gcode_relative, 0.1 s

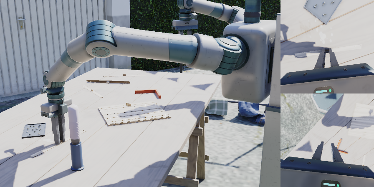R 513 -307 268, 0 0 -100, 61 79 0, 32. L 647 511 15, 0 0 -100, 2 -100 0, 17. Base. Camera -403 1420 618, 55 -78 -29, -82 -57 -2

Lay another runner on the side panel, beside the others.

T2 G91 G1 X-0.2 Y-0.1 Z2.4 A0.0 B0.0 C0.0 S0.0
